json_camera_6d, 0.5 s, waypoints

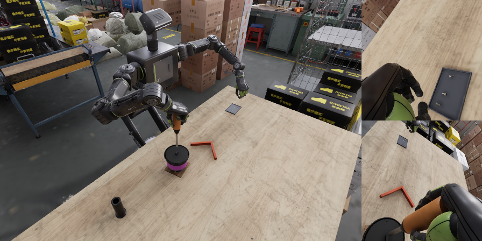R -18 11 889, 1 77 64, 84 -35 42, 28, tips 14 26 124, 24 70 125, 6 68 125, -10 43 56, -22 42 51. L 422 -169 1454, 0 77 64, -20 -62 75, 2, tips 17 -35 106, 18 -60 108, 6 -43 74, -10 -41 66, -21 -39 59. Base. Camera 884, -1 -77 -64
{"right": {"position": [-0.018, 0.011, 0.889], "rotation": [-0.546, -0.530, 0.649, 0.838, -0.351, 0.419], "gripper": 0.028, "thumb": [0.014, 0.026, 0.124], "index": [0.024, 0.070, 0.125], "middle": [0.006, 0.068, 0.125], "ring": [-0.010, 0.043, 0.056], "little": [-0.022, 0.042, 0.051]}, "left": {"position": [0.422, -0.169, 1.454], "rotation": [-0.979, 0.133, -0.153, -0.203, -0.624, 0.755], "gripper": 0.002, "thumb": [0.017, -0.035, 0.106], "index": [0.018, -0.060, 0.108], "middle": [0.006, -0.043, 0.074], "ring": [-0.010, -0.041, 0.066], "little": [-0.021, -0.039, 0.059]}, "base": [0.000, 0.000, 0.000]}

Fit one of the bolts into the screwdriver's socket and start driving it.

{"right": {"position": [-0.018, 0.010, 0.889], "rotation": [-0.546, -0.530, 0.649, 0.838, -0.352, 0.418], "gripper": 0.013, "thumb": [0.016, 0.047, 0.118], "index": [0.022, 0.059, 0.123], "middle": [0.006, 0.057, 0.120], "ring": [-0.010, 0.043, 0.056], "little": [-0.021, 0.041, 0.051]}, "left": {"position": [0.423, -0.168, 1.457], "rotation": [-0.990, 0.094, -0.101, -0.137, -0.626, 0.767], "gripper": 0.002, "thumb": [0.018, -0.035, 0.106], "index": [0.018, -0.059, 0.108], "middle": [0.007, -0.043, 0.074], "ring": [-0.010, -0.041, 0.067], "little": [-0.021, -0.039, 0.060]}, "base": [0.000, 0.000, 0.000]}
